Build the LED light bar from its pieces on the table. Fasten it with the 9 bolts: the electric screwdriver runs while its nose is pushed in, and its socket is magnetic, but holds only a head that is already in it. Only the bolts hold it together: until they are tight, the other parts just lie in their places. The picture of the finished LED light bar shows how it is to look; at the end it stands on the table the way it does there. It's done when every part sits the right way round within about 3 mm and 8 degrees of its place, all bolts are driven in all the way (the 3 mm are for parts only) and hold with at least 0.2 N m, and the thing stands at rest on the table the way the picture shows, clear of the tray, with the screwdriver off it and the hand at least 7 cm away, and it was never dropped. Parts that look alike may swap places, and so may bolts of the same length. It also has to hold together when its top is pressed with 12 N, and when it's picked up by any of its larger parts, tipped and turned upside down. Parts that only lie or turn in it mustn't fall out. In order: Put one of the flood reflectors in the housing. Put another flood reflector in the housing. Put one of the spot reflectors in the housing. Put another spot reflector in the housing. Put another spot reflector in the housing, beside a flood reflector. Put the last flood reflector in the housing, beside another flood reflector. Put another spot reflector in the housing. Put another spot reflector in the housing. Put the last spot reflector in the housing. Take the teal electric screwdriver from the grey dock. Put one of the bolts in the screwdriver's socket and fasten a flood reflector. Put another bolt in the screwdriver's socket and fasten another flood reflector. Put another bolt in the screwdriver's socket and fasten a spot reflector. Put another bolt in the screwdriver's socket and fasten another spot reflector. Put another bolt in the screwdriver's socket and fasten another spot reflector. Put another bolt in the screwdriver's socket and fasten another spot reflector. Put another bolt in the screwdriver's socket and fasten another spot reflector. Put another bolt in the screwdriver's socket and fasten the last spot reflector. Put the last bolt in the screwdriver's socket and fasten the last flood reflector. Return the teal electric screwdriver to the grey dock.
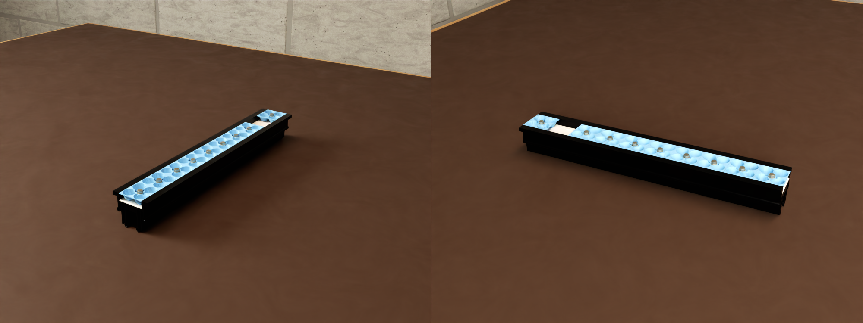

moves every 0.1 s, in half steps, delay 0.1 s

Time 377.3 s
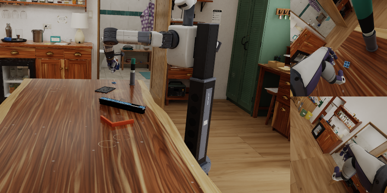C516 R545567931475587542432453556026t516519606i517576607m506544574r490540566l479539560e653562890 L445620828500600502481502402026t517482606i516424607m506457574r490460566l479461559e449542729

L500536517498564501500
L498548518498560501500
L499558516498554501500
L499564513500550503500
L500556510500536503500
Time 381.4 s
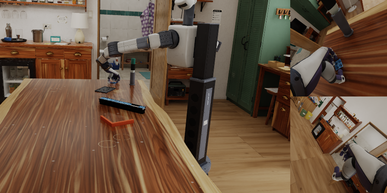C516 R545567931475587542432453556026t516519606i517576607m506544574r490540566l479539560e653562890 L446644835500600500421500439021t516478606i517428607m506457572r490460565l479461558e454564754

Lt501496499i501504499m500500497r500500497l501500497
Lt501496500i501504500m500500497
Li500503500m500500497r500500497l500499498
Lt500498500i500501501m500500497r500499497l500500498
Lt500497499i500502500l500499499
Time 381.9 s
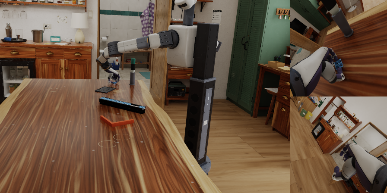C516 R545567931475587543432453556026t516519606i517576607m506544574r490540566l479539560e653562890 L445643835500600500421500439014t517474606i518433606m506457568r490460561l480461555e453564754

Li500503500m500499499l500499499
Lt500497500
hold
Ll500500501
Lm500500501r500500501
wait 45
L500502500
L501498502m500500499r500500499
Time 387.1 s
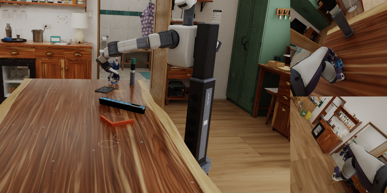C516 R545567931474587543432453556026t516519606i517576607m506544574r490540566l479539560e653562890 L445643835500600500421500439014t517473606i517433607m506456567r490459560l479459554e453564754

L503484493t500496499i501504499l500500499
L504464482r500499499
L506440467501498502500m500500498r500499498
L508426453500496500500e482450430
L512426437500494500500l500499499
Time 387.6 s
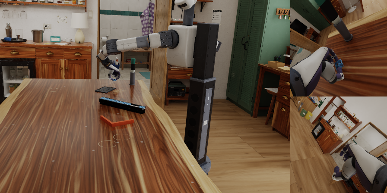C516 R545567931474587542432453556026t516519606i517576607m506544574r490540566l479539560e653562890 L447632828499600500422499438013t517473606i518434607m506456565r490458558l479459553e450557744

L517440427500494500500
L522462413499494498500
L525480404499494498500
L525492394499494498500e517480392
L525498391499494498500
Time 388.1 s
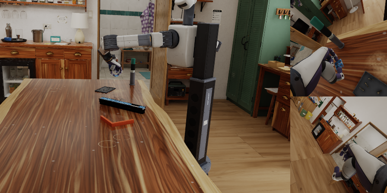C516 R545567931474587542432453556026t516519606i517576607m506544574r490540566l479539560e653562890 L452623808499600500425499434012t517472606i518434607m506456565r490458557l478458552e450550723

L528500394499494498500
L530504398500492500500
L530502398500492500500
L531500395499494498500i500503499
L531498395499494498500
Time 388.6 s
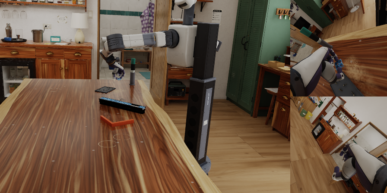C516 R545567931474587542432453556026t516519606i517576607m506544574r490540566l479539560e653561890 L459623781499600500430499429012t517472606i518434607m506456565r490458557l478458552e459547695

L529500396499494498500
L528502394500494500500
L525502391499494498500l500501501e584486418
L524500389499492498500
L524498392499492498500e592486432
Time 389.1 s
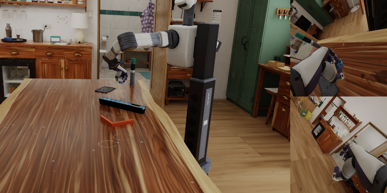C516 R545567931474587542432453556026t516519606i517576607m506544574r490540566l479539560e653562890 L467623753499600500434500425012t517472606i517434607m506456565r490458557l478459553e478542672

Re502494499 L527498393500492500500
L528500394500494500500e596480449
L529500396499494498500
L527500400499494498500
L526500398499492498500e589482473
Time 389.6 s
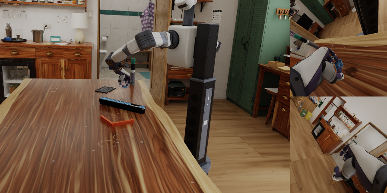C516 R545567931474587542432453556026t516519606i517576607m506544574r490540566l479539560e653562890 L474622725500600500439500421012t517472606i517434607m506456565r490458557l478459553e503537657

Re502496499 L525502391500492500500
L527502390500494500500e584486484
L528502394497494500500
L526502395497492500500
L525502397499492498500
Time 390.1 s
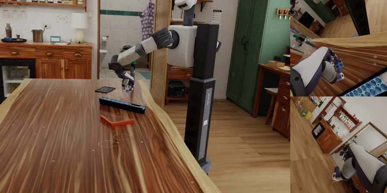C516 R545567931474587542432453556026t516519606i517576607m506544574r490540566l479539560e653562890 L481623698500600500444500417012t517472606i517434607m506456565r490458557l478459553e525533652

L524508402500494500500
L522516411500496500500
L519526420497496500500
L516536432497496500500
L511534450
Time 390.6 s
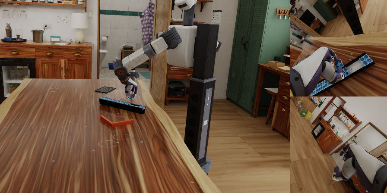C516 R545567931474587542432453556026t516519606i517576607m506544574r490540566l479539560e653562890 L487628673500600500449500414012t517472606i517434607m506456565r490458557l478459553e537533652

L508526467500498500500
L506514484
hold
hold
hold
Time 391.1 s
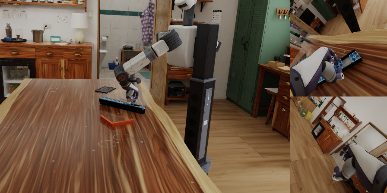C516 R545567931475587542432453556026t516519606i517576607m506544574r490540566l479539560e653562890 L489631668500600500450500414012t517472606i517434607m506456565r490458557l478459553e537535652

hold
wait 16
L500502500497500495500
L499506498493502490500
L499510498493504490500
L500510500
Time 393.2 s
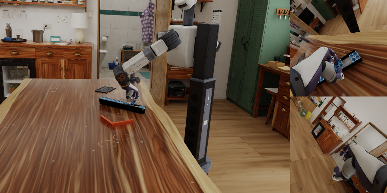C516 R545567931475587542432453556026t516519606i517576607m506544574r490540566l479539560e653562890 L489632668503600498449500414012t517472606i517434607m506456565r490458557l478459553e534535652

L502508503
L502506503499500498500
L501506502
L500506500
L500506500
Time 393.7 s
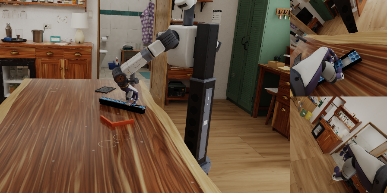C516 R545567931475587542432453556026t516519606i517576607m506544574r490540566l479539560e653562890 L489634668506600496448499415012t517472606i517434607m506456565r490458557l478459553e532535652

L500506500i501503499
L500500500
hold
Li500503499
hold
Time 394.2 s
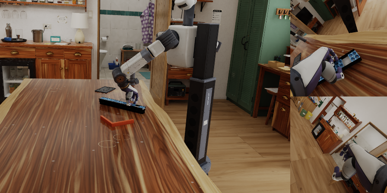C516 R545567931475587542432453556026t516519606i517576607m506544574r490540566l479539560e653562890 L489634668506600496448499415011t517472606i518435607m506456565r490458557l478459553e532535652

hold
hold
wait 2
Lt500499500i500502500
Lt500501500i500501500
Lt500502500i500498500
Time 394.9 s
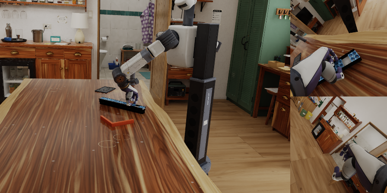C516 R545567931475587542432453556026t516519606i517576607m506544574r490540566l479539560e653562890 L489634668506600496448499415011t517472606i517435607m506456565r490458557l478459553e532535652

Lt500502500
hold
hold
Lt499505501i499495500
Li499496500
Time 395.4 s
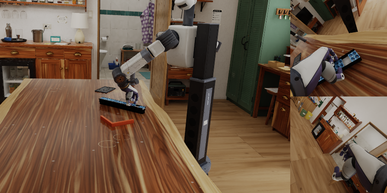C516 R545567931475587542432453556026t516519606i517576607m506544574r490540566l479539560e653562890 L489634668506600496448499415015t517474606i517432607m506456565r490458557l478459553e532535652

Lt499505500
Lm500500501r500500501l500500501
Lt500506500i500497500m500501505r500501504l501501503
Lt500504500m500501507r500502506l501501504
Lt500502500i499496501m500501507r500502506l501501504
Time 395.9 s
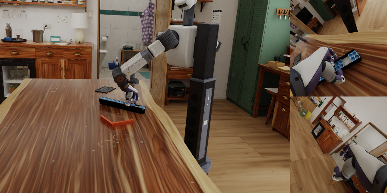C516 R545567931475587542432453556026t516519606i517576607m506544574r490540566l479539560e653562890 L489634668506600496448499415024t516481606i517427607m506457569r490459561l479460556e532535652

Lt501501500r500501504l500501503
Lt501501500m500500503r500500503l500500502
Li499498501
Ll500500501
Li499497501
L498500501i500499500
L498496501
L500488500t499500500i500501499
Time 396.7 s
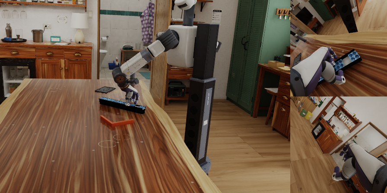C516 R545567931475587542432453556026t516519606i517576607m506544574r490540566l479539560e653562890 L489634668506600496448499415027t517482606i516423608m506457574r490460566l479461559e532535652

L502480499
L502476499i500501500
L502470499
L499474498
hold
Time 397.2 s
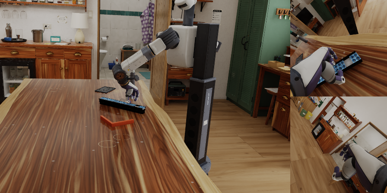C516 R545567931475587543432453556026t516519606i517576607m506544574r490540566l479539560e653562890 L489628668506600496448499415026t516482606i516425608m506457574r490460566l479461559e534532652

hold
hold
hold
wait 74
L500494500
L501484502
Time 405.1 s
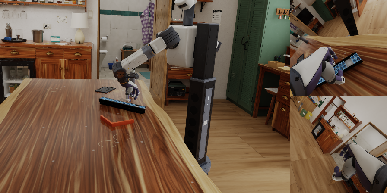C516 R545567931475587542432453556026t516519606i517576607m506544574r490540566l479539560e653562890 L489627668506600496448499415026t516482606i516425608m506457574r490460566l479461559e534532652

L501474502
L498470501
L497476500
L499488498
hold
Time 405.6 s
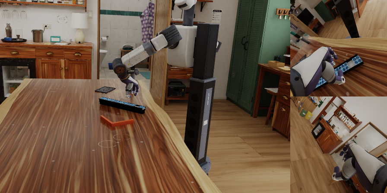C516 R545567931475587542432453556026t516519606i517576607m506544574r490540566l479539560e653562890 L489621668506600496448499415026t516482606i516425608m506457574r490460566l479461559e536529652

hold
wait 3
B497503500
B488509500
B476518500
B465527499
